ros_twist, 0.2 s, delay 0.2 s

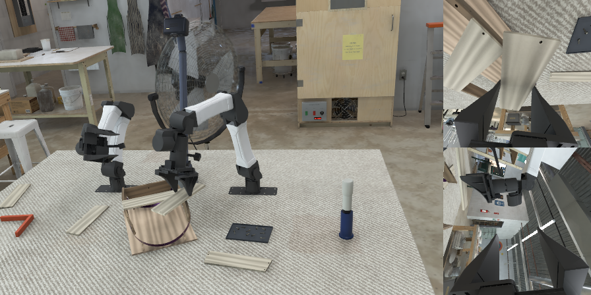R 270 -166 295, 51 80 31, -52 0 86, 75. L 368 101 159, 30 -12 -95, 41 91 1, 61. Camera 1657 535 852, -91 -20 -37, -18 98 -8

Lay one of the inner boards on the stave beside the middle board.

right_twist: {linear: {x: 0.000, y: 0.000, z: 0.000}, angular: {x: 0.00, y: 0.00, z: 0.00}}
right_gripper: {position: 0.075}
left_twist: {linear: {x: -0.137, y: -0.193, z: -0.011}, angular: {x: 0.01, y: -0.03, z: -0.92}}
left_gripper: {position: 0.057}
